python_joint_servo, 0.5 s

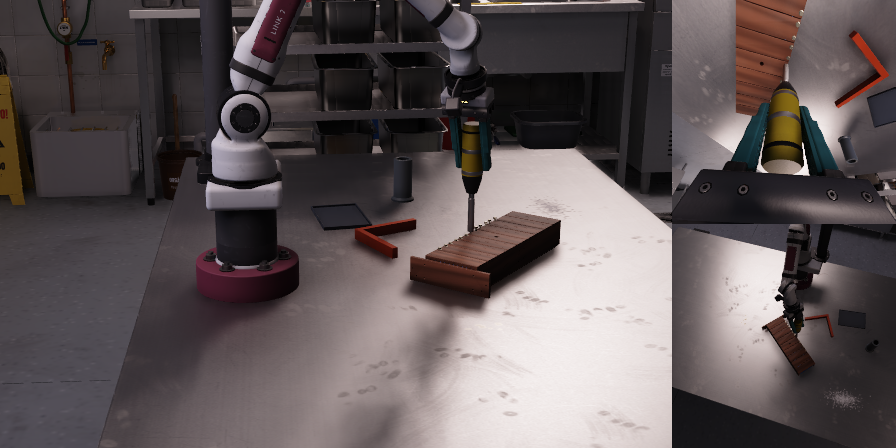R joints -5 18 112 11 47 -83, 392 100 177, 16 27 -95, -86 50 0, 37. Camera 49 -1636 621, 6 95 -30, 100 -6 -1
arm.servo_j([-0.096, 0.314, 1.962, 0.188, 0.824, -1.447])
arm.gripper.move(0.037)

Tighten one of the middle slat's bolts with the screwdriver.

arm.servo_j([-0.098, 0.318, 1.968, 0.193, 0.809, -1.443])
arm.gripper.move(0.027)
